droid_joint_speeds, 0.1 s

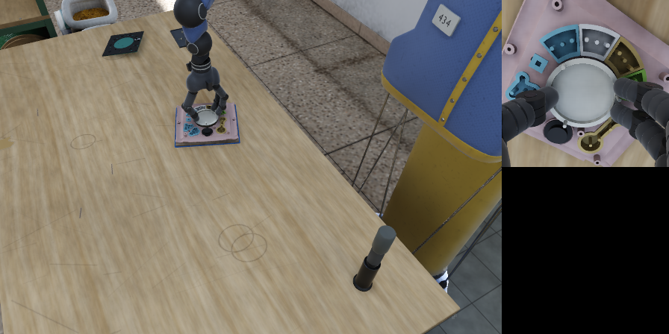R joints 97 77 -124 117 -65 -11 -59, 531 -538 814, 0 0 -100, -99 -10 0, 56, tips 0 -40 176, 15 38 178, -15 39 178. Torso joints 757. Base. Camera 889 438 1696, -32 -58 -75, -88 47 1

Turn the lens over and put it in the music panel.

[-0.02, 0.00, 0.00, -0.01, 0.02, -0.01, -0.01, 0.73, 0.000, 0.000, 0.000, 0.000, 0.000, 0.000, 0.000, 0.000, 0.000, 0.000, 0.000, 0.000, 0.00]
